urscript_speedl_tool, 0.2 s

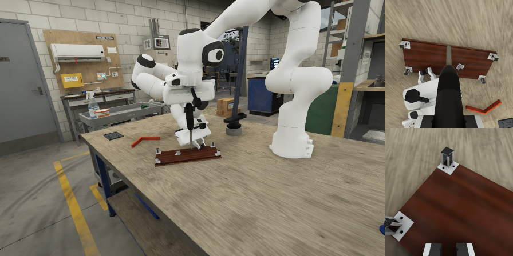R 19 377 878, 47 72 -52, -74 0 -67, 14. L -23 148 730, -8 97 24, -96 -1 -29, 28. Camera 1168, -2 30 95, 100 7 0

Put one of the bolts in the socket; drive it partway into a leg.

speedl(in_tool([0.000, 0.000, 0.000, 0.00, 0.00, 0.00]), a=5) # right
rq_move(210) # right
speedl(in_tool([0.197, -0.095, -0.098, -0.29, 0.02, -1.01]), a=5) # left
rq_move(255) # left
